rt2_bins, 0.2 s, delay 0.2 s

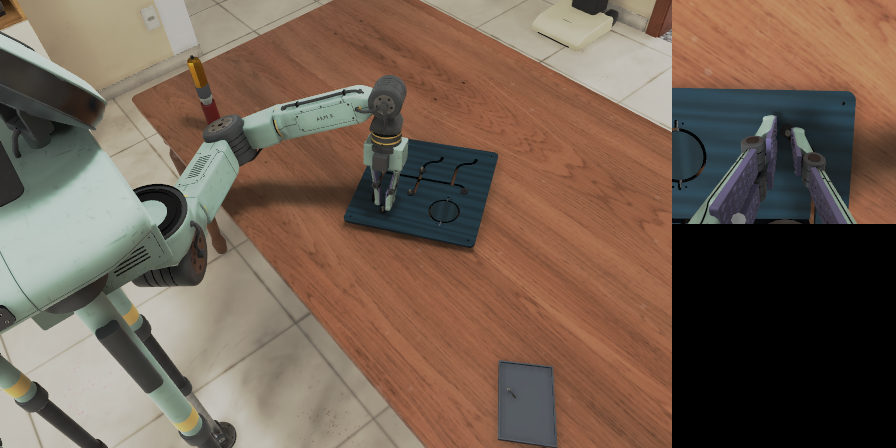R 696 7 64, -18 -11 -98, -57 82 1, 14. Base. Camera 178 -700 1014, 31 57 -76, 80 -58 -11

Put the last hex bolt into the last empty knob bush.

0 120 94 129 130 125 143 225 128 128 128
